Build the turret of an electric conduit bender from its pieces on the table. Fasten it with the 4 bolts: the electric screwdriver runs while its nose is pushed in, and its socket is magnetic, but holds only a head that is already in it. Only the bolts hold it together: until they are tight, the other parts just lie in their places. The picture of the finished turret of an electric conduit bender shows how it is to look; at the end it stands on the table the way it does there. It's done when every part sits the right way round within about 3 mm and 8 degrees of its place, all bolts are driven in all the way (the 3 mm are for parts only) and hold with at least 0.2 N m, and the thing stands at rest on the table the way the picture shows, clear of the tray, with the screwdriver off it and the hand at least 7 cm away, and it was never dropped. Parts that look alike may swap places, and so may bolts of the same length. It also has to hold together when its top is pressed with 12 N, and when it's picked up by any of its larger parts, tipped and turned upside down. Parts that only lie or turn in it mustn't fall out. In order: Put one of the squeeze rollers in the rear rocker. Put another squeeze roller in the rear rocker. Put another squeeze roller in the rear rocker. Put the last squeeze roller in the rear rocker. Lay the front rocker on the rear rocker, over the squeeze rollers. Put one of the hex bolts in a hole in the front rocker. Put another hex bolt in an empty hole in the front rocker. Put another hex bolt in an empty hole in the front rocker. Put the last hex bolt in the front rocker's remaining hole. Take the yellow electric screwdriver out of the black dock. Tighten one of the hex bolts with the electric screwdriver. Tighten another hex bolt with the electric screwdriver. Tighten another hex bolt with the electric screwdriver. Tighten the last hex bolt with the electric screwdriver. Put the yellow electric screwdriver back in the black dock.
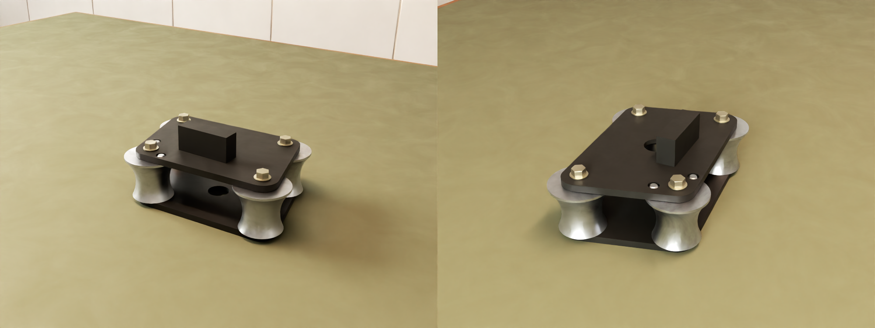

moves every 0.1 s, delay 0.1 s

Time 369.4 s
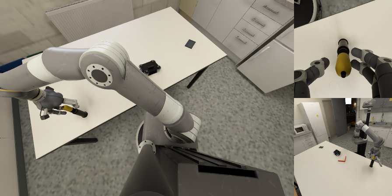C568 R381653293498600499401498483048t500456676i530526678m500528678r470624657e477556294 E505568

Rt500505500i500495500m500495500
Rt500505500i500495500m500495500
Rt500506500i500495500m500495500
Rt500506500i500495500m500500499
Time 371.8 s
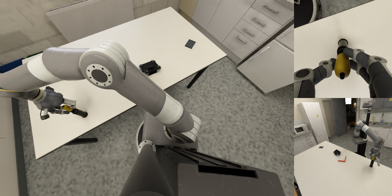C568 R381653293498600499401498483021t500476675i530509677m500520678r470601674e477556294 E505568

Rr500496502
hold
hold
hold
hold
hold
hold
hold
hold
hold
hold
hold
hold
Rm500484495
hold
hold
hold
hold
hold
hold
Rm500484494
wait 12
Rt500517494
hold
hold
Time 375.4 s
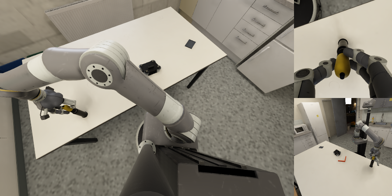C568 R381653293498600499401498483021t500476675i530509677m500520678r470595677e477556294 E505568

R500493500
R500484500
R500470500
R501457499
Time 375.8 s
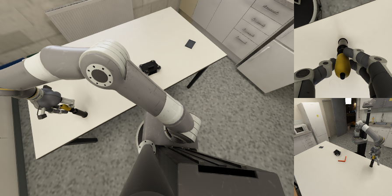C568 R381648293498600499401498483021t500476675i530509677m500520678r470594677e477555293 E505568

R501450499
R501447499
R504449503
R510451508i500487494
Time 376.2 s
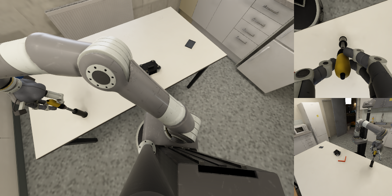C568 R381626293498600499401497483021t500476675i530509677m500520678r470594677e480551290 E505568

R522463517
R534479526
R540492532
R541498533
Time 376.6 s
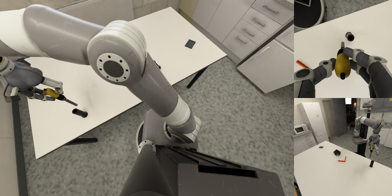C568 R392613302497600499401497483021t500476675i530509677m500520678r470595677e489544290 E505568

R541501533
R541501534
R541501535
R541502535
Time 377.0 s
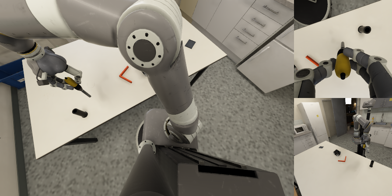C568 R410614317497600499401497483021t500476675i530509677m500520678r470595677e505535292 E505568

R541502534
R540501533
R540500533m500484493
R541501533
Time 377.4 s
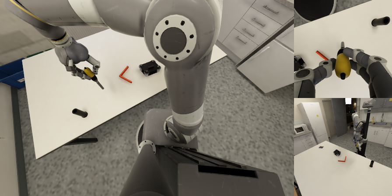C568 R429615332498600499401497483021t500476675i530508677m500520678r470595677e517530291 E505568

R542502533
R542502533
R541502533m500484494
R542503534
